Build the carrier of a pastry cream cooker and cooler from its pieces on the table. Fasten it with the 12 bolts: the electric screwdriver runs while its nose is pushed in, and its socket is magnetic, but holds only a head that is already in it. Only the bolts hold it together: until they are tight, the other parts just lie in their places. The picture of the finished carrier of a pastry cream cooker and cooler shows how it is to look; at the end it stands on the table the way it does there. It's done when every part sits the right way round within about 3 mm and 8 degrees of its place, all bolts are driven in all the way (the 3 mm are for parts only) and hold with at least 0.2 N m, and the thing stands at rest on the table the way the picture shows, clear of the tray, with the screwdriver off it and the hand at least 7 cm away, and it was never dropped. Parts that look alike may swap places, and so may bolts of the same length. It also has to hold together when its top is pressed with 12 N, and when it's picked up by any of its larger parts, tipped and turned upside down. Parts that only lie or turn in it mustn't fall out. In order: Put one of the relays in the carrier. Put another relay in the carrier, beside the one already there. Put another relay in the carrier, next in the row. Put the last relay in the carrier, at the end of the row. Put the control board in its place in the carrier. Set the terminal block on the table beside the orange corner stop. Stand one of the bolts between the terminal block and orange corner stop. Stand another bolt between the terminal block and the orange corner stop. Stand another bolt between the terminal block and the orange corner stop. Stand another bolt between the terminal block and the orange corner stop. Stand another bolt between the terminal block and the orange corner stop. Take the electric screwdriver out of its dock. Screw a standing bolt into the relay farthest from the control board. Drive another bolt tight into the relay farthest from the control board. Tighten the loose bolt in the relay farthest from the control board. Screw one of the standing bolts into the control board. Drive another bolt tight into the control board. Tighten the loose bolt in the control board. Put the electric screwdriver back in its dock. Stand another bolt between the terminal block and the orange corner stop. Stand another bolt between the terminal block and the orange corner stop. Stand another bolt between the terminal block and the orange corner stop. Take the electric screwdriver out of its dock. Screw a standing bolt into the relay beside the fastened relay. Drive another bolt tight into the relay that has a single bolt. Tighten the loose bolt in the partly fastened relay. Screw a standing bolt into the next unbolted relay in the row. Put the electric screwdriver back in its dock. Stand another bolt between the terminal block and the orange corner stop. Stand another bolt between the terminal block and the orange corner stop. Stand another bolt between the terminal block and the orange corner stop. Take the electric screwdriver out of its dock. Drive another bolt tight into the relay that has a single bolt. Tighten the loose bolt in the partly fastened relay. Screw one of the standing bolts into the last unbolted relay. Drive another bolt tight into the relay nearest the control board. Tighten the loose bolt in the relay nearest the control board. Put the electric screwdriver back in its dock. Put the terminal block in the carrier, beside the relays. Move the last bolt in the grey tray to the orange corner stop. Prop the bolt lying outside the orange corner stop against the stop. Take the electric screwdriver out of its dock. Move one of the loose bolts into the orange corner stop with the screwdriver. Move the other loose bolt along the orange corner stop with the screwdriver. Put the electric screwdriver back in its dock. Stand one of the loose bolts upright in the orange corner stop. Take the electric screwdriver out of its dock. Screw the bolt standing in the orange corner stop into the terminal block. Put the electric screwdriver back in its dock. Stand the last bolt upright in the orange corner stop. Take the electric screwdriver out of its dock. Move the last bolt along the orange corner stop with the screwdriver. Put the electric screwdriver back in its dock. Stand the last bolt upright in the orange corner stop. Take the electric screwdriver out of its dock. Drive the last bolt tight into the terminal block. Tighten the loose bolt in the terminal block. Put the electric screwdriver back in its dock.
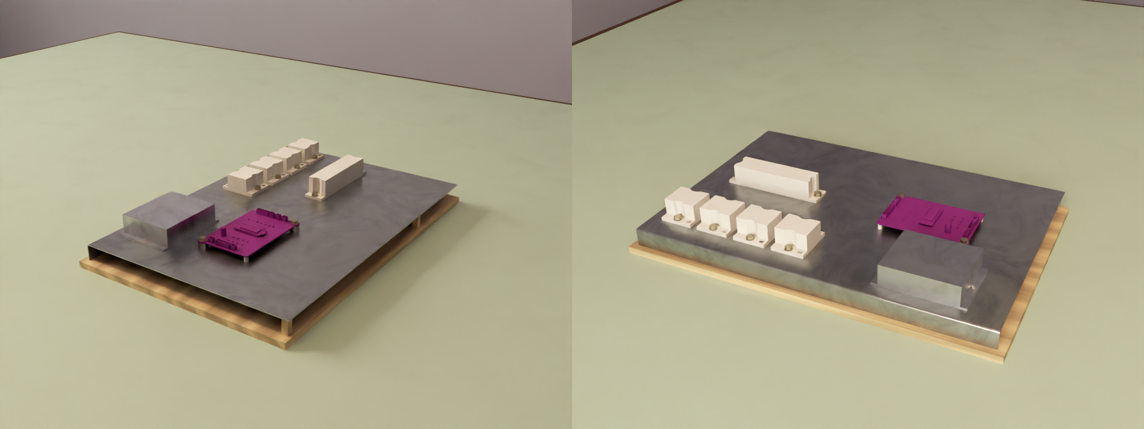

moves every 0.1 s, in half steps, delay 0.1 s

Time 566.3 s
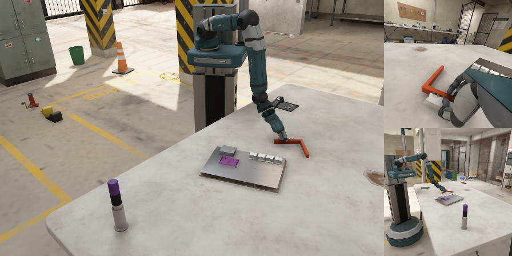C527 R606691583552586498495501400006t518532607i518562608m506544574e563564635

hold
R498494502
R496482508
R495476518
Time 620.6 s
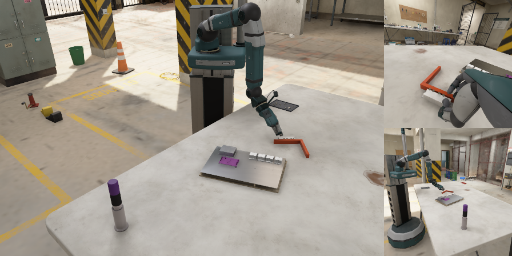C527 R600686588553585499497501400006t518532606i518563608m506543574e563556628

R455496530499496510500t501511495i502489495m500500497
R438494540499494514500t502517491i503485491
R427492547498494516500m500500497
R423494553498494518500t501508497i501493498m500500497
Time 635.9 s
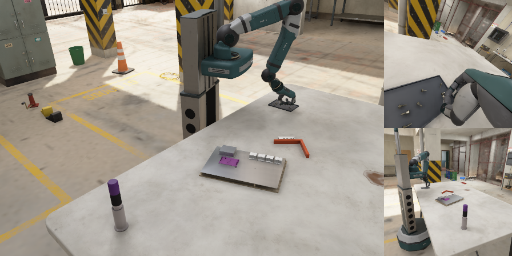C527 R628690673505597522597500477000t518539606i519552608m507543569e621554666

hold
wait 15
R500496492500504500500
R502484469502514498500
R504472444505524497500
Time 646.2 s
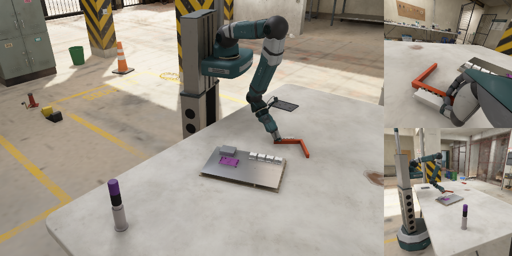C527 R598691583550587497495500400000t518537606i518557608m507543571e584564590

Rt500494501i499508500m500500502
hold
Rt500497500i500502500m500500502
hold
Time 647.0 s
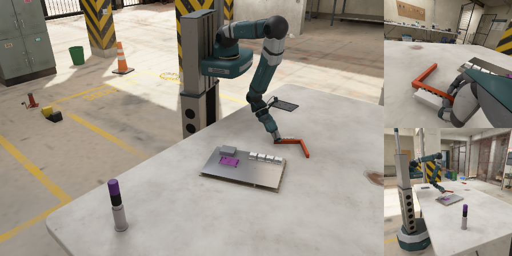C527 R598690583550587497495500400007t517531606i518563608m507543574e584563590

R488474503500502500500
R482476504500504500500
R486486503
hold
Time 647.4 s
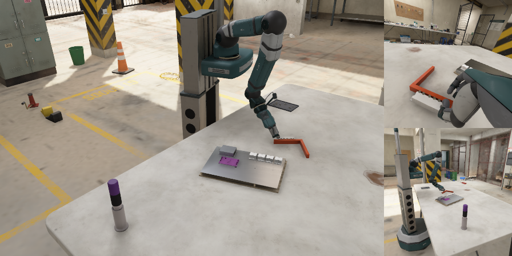C527 R595686584550587496493500400007t517531606i518563608m507543574e582559590

hold
hold
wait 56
R487492488495496507500
R469484470487492517500
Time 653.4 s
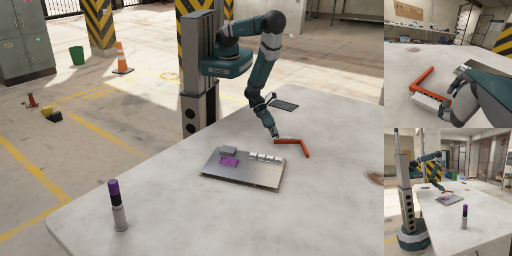C527 R594685583548588495494498400007t517531606i518563608m507543574e580557590

R452476455484488528500
R439470446481484535500
R433466445480484539500
R427464446482484541500
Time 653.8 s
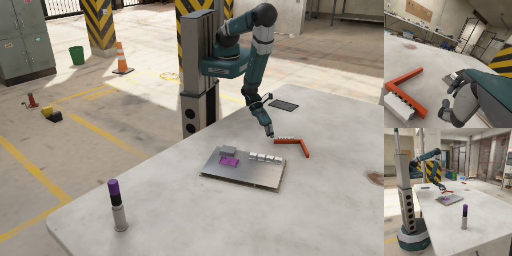C527 R583680573530595488505486401007t517531606i518563608m507543574e572551588

R423466447484484542500
R419468448486484542500
R418470450486486542500
R414472453488486541500
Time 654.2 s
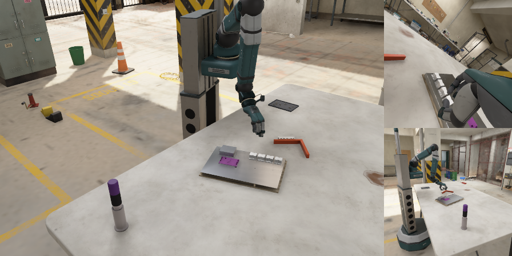C527 R565673561502598478523479405007t517531606i518563608m507543574e558541590

R414474459491486543500
R412474464493486542500
R411474466495486542500
R407474467497486544500
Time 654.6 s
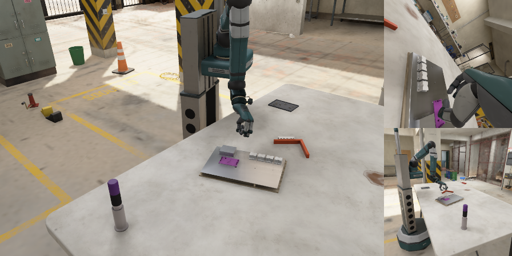C527 R544666551471591470541483410007t517531606i518563608m507543574e544534593

R406474471497486544500
R406472473499488543500
R405474477501488541500
R404474480503488542500
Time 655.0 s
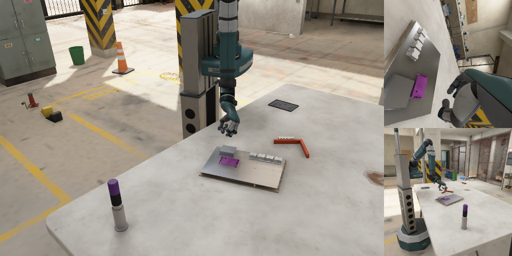C527 R526661546450579466552496415007t517531606i518563608m507543574e536531596

R403474484503488542500
R401474488505490542500
R402474492507490541500
R403478496509490541500
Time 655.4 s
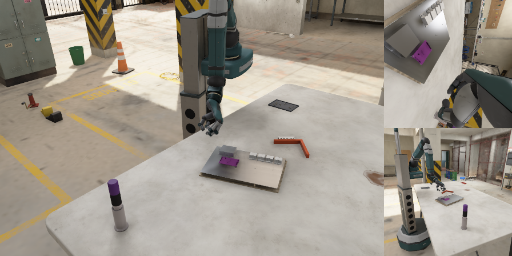C527 R504655542431562462558516420007t517531606i518563608m507543574e528528599

R402480499509490541500
R402480501510490539500
R405480504512492536500
R409480505511492534500
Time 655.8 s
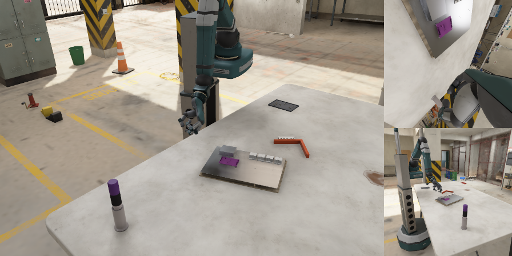C527 R483649541418542460556539427007t517531606i518563608m507543574e519528603

R426484508510494528500
R446488507509496521500
R468492505504498511500
R486496503
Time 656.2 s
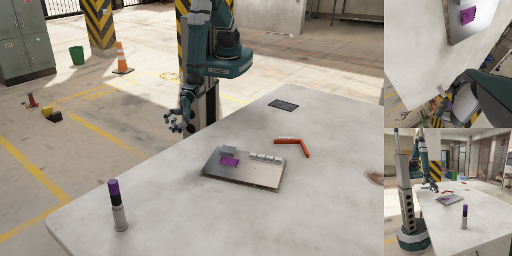C527 R469646542413529459550554432007t517531606i518563608m507543574e513528605

hold
hold
hold
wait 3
R502500500 B499500503
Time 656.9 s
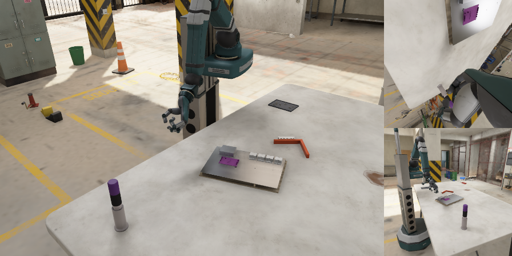C527 R468645542413528459550554432007t517531606i518563608m507543574e513528606

R507500496500498500500 B497500509
R515500493500496500500 B494500518
R525500491500494500500 B491500525
R529498491500494500500 B488500532
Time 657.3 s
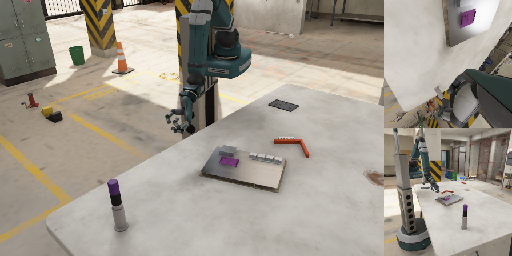C527 R476646540416528453554554436007t517531606i518563608m507543574e515528605

R527498491500494500500 B486500538
R529500490500494500500 B484499545
R529500491500494500500 B481499552
R528500494500494500500 B479499557
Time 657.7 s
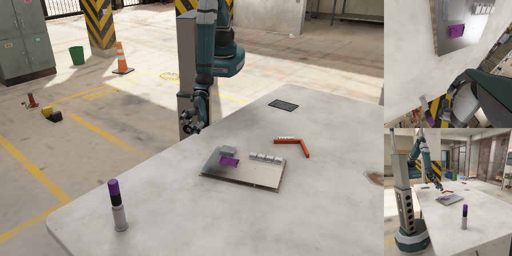C527 R491645535425529441564554445007t517531606i518563608m507543574e519527606

R524500497500494500500 B478499561
R524500498500494500500 B476498566
R524500500 B474498571
R522500503500496500500 B473498574
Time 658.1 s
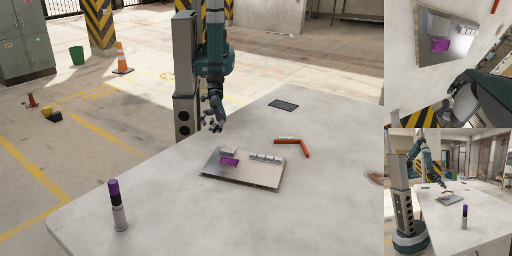C527 R516645535443528423576554464007t517531606i518563608m507543574e525527610

R518500503500496500500 B472498577
R516500502 B471498580
R514500502500498500500 B470498582
R509500503500498500500 B469498583
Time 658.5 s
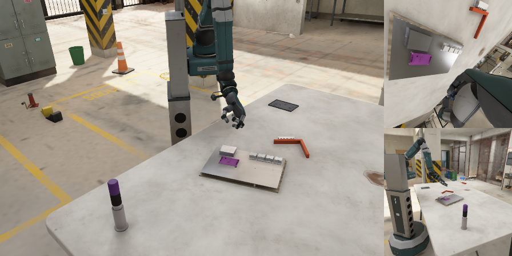C527 R540645541465529411583554485007t517531606i518563608m507543574e529527616

R507500503500498500500 B469497584
R506500501 B470497584
B470497581
R497500498 B471498578
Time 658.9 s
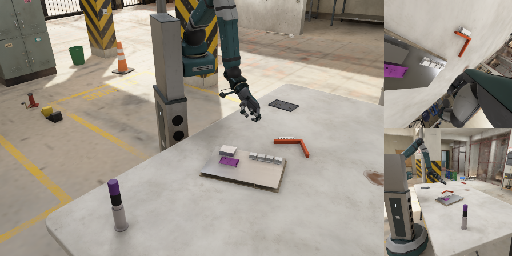C527 R560645553490529405584554507007t517531606i518563608m507543574e530527622

R494500495500502500500 B471498578
R494500495 B472498576
R496500496 B473498573
R493500492500502500500 B475498568
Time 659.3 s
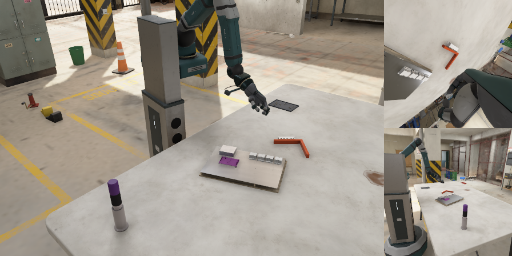C527 R573645566511528405580554526007t517531606i518563608m507543574e528527627

R491500489500504500500 B477498564
R490500485500504500500 B479498558
R488500481500504500500 B481498552
R486500480500506500500 B483498547
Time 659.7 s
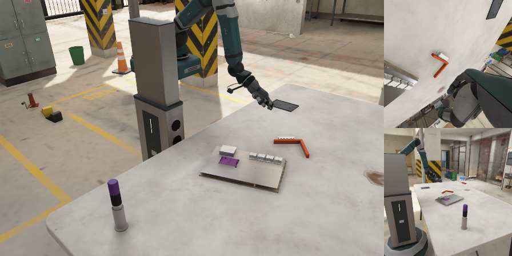C527 R579645576524529407576554537007t517531606i518563608m507543574e526527630

R487500480500506500500 B485499541
R487500477500506500500 B487499534
R485500476500506500500 B490499527
R486500476500506500500 B493499521
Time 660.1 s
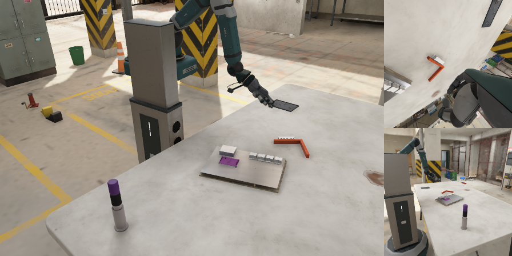C527 R581645580531529410573554542007t517531606i518563608m507543574e524527630

R487500477500506500500 B495499514
R486500475500506500500 B498499507
R484500474500506500500 B496499499
R481500473498506501500 B488499491
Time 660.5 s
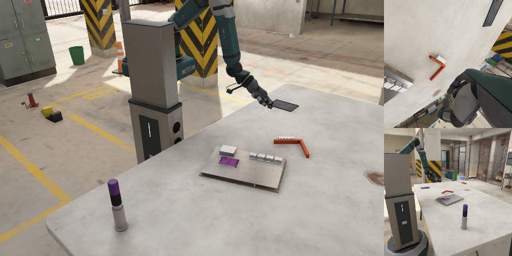C527 R579645576530529409573554541007t517531606i518563608m507543574e521528627

R479500467500508500500 B477500480
R474500458502510499500 B467500467
R471500458500510500500 B459501458
R473500466500508500500 B451502451
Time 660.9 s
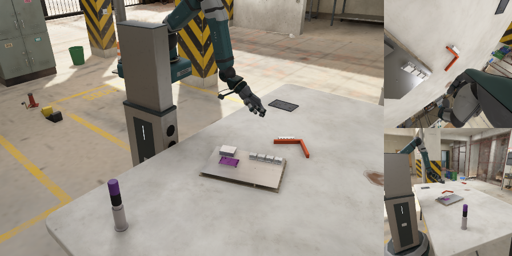C527 R560645550517529406578554531007t517531606i518563608m507543574e509528609

R475500469500508500500 B444503445
R477498476500506500500 B438504441
R482498483500504500500 B435504438
R487498489500504500500 B432505438
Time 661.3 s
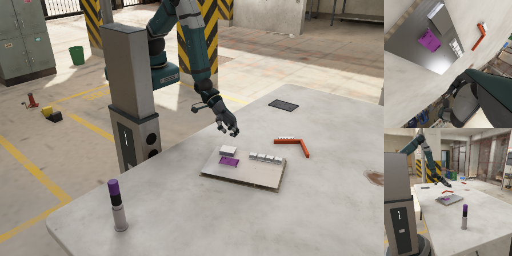C527 R520645510497529404583554514007t517531606i518563608m507543574e483528580

R491500494 B432505439
B433505441
R503500503 B436504444
R508498509500498500500 B441504449
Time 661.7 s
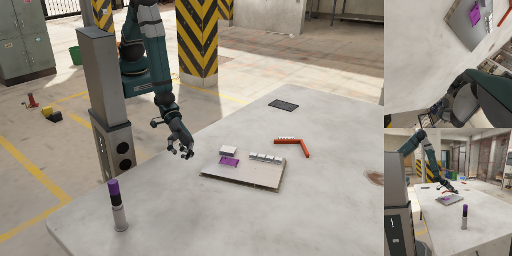C527 R479646482481529406584554499007t517531606i518563608m507543574e458528560

R514498512500496500500 B447504454
R519498512500496500500 B454503462
R526500515500494500500 B462502471
R533500517499492502500 B471502479
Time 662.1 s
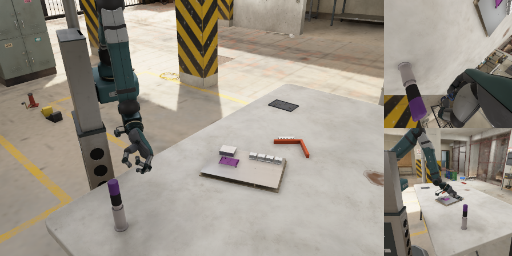C527 R446645466471529409584554490007t517531606i518563608m507543574e431528544

R533500516499492502500 B482501486
R533500516500494500500 B493501496
R532500517500494500500
R525500514500494500500
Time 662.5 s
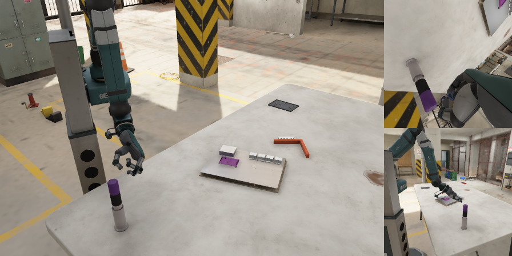C527 R443645466473529408584554493007t517531606i518563608m507543574e425528541

R511500506
R503500500
hold
hold
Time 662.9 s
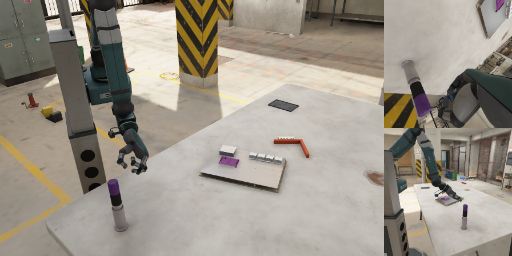C527 R445645466474529408584554494007t517531606i518563608m507543574e426528541

R502500501
hold
hold
B500500500
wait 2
E497499
E484496
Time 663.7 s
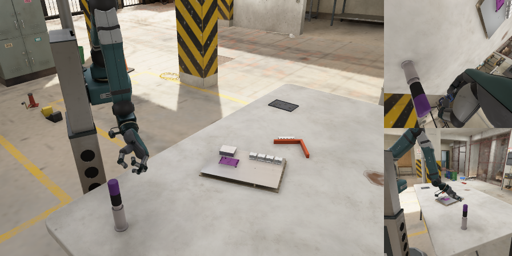C527 R445645466474529408584554494007t517531606i518563608m507543574e426528541

E460491
E431484
E401478
E376472
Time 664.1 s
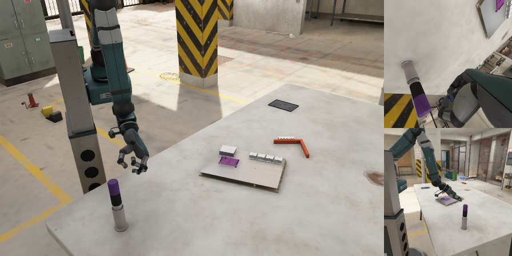C527 R445645466474529408584554494007t517531606i518563608m507543574e426528541

E355467
E341464
E334462
E334462
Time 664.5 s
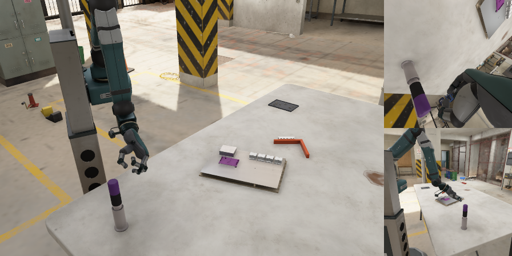C527 R445645466474529408584554494007t517531606i518563608m507543574e426528541

E342464
E356467
E377472
E404478
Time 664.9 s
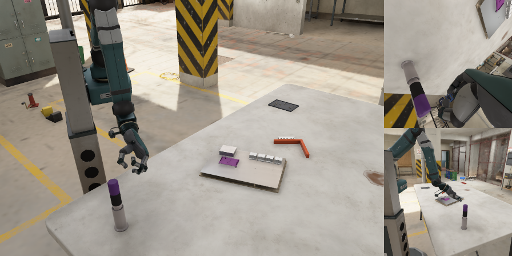C527 R445645466474529408584554494007t517531606i518563608m507543574e426528541

E434485
hold
hold
hold
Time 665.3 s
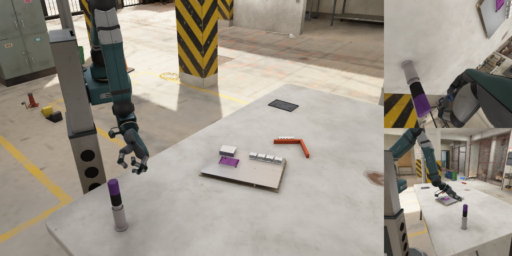C527 R445645466474529408584554494007t517531606i518563608m507543574e426528541

hold
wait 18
Rt500497503i499506503m499501502
Rt500481514i498521508m498509519
Rt500455514i499545508m497538539
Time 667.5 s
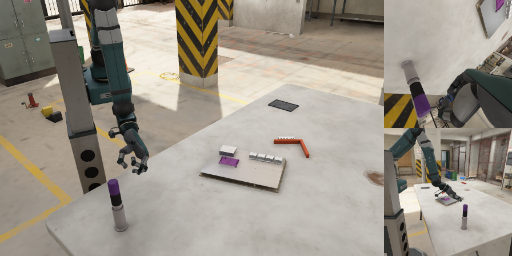C527 R445645466474529408584554494010t517530608i517566610m506543576e426528541

Rt497443502i500551500m499569535
Rt495452489i502537494m502574519
Rt498471485i503522491m499556498
Ri503513494m499526493
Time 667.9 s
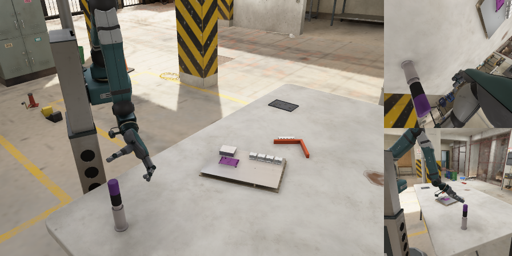C527 R445645466474529408584554494096t514471614i519620612m505612615e426528541

Rt501496495i502507496m499512494
Rm499505497
hold
hold
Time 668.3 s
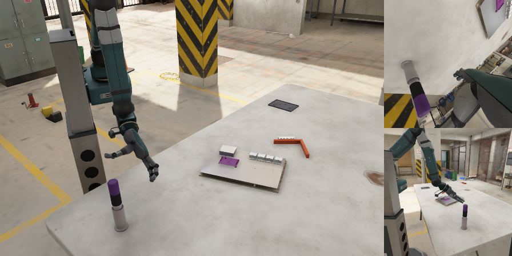C527 R445645466474529408584554494096t515464606i521630607m504630608e426528541

R496502498
R483518490497500505500
R469532481495500511500
R467534480495500511500
R472526485496500509500
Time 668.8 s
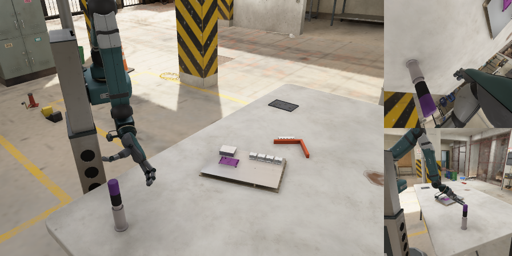C527 R441649464473526407582557493096t515464606i521630607m504630608e425531538

R484512492
R494504499
hold
hold
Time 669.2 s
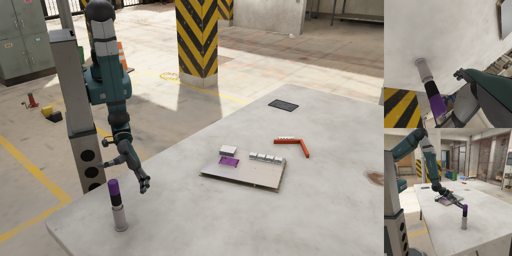C527 R437652462472523407579561491096t515464606i521630607m504630608e424534534

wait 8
R499502497
R490506478500504500500
R479512455500506500500
R472516445500508500500
R470516445500508500500
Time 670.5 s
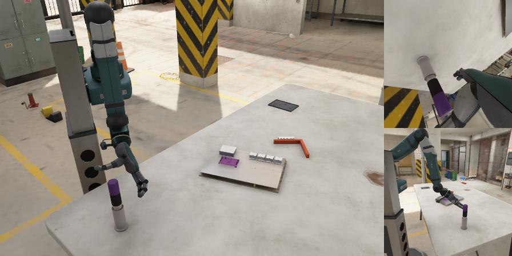C527 R434654456469523408579561489096t515464606i521630607m504630608e422538531

R474514451500508500500
R481510460500506500500
R487506472
R491502481500502500500
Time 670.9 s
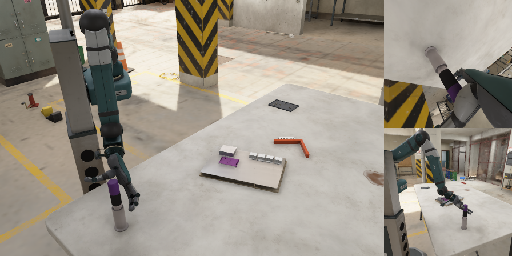C527 R429657447465523409578561485096t515464606i521630607m504630608e420542528

R493502486500502500500
R493502486
R495502491
hold
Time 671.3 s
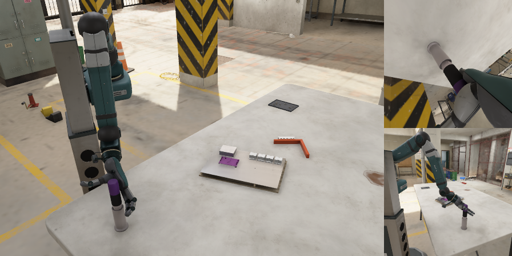C527 R428658443463523410578561484096t515464606i521630607m504630608e419544527

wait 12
Rt502501501i500499501
Rt519514509i501488505m500495502
Rt550545511i501470505m500480505
Rt563580497i502458499m501468505
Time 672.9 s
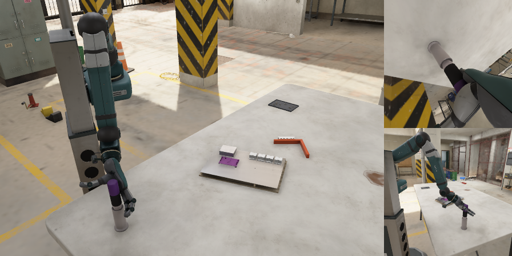C527 R427658442463523410578561484096t525470611i522623610m504628609e419544527

Rt543603473i501464494m501468503
Rt510591462m501474499
Rt488557473i500492496m500483498
Rt485527487i500496498m500491498
